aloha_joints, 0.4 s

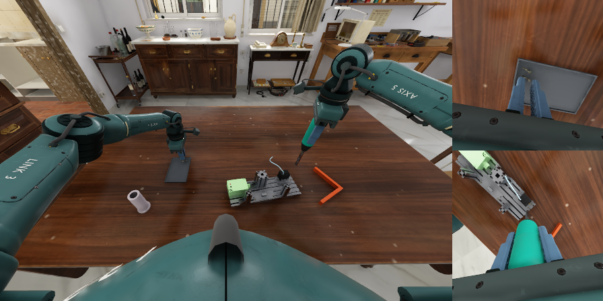R joints 86 52 -74 97 -91 102 -25, 479 -270 270, 1 1 -100, 94 -35 0, 36. L joints 83 18 -116 45 -74 65 -65, 605 209 43, 1 0 -100, -100 0 -1, 11. Torso joints 405. Base. Head 0 45. Camera 111 0 575, 71 0 -71, 0 -100 0
[1.441, 0.316, -2.024, 0.783, -1.296, 1.132, -1.133, 0.10, 1.501, 0.912, -1.292, 1.694, -1.582, 1.784, -0.443, 0.33, 0.405, 0.000, 0.000, 0.000, -0.001, 0.787]

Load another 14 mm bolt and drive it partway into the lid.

[1.462, 0.343, -2.057, 0.839, -1.286, 1.113, -0.454, 0.10, 1.503, 0.912, -1.291, 1.695, -1.581, 1.786, -0.441, 0.00, 0.405, 0.000, 0.000, 0.000, 0.000, 0.787]
